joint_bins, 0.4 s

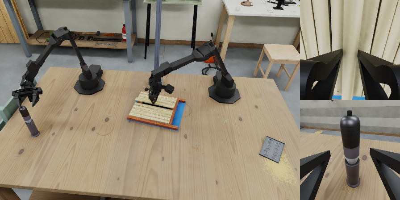R joints -49 11 119 92 65 53, 473 -663 166, 91 33 -26, 35 -94 0, 60. L joints 68 32 75 0 72 -34, 250 8 58, 1 -1 -100, -98 20 -1, 21. Camera 1300 84 1005, -74 -7 -66, -10 100 0

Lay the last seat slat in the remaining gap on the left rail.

128 128 128 128 128 128 231 126 125 141 131 114 125 63
